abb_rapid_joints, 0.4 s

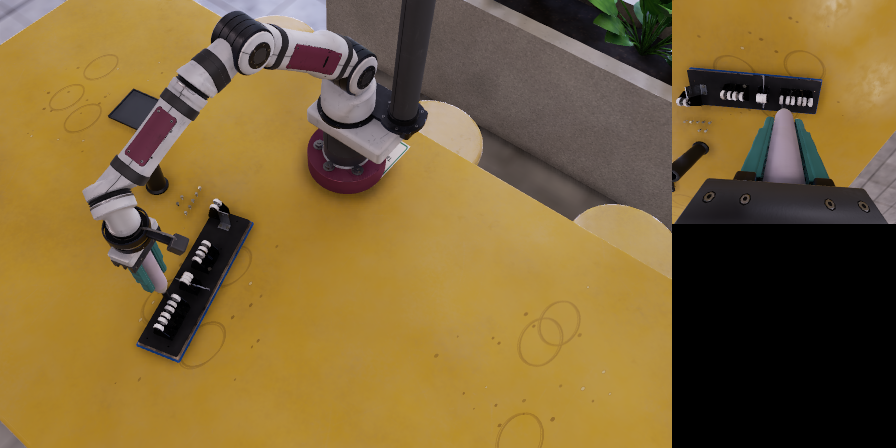R joints 5 42 76 -21 73 47, 482 -46 905, -1 0 -100, 96 29 -1, 29. Camera 673 495 1875, -41 -32 -85, -62 79 0
MoveAbsJ [5.4,42.3,75.6,-20.6,73.3,47.4], vmax, fine, tool0;
g_MoveTo 29.4;

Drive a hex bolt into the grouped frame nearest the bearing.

MoveAbsJ [5.4,41.8,75.6,-20.7,73.7,47.4], vmax, fine, tool0;
g_MoveTo 0.0;
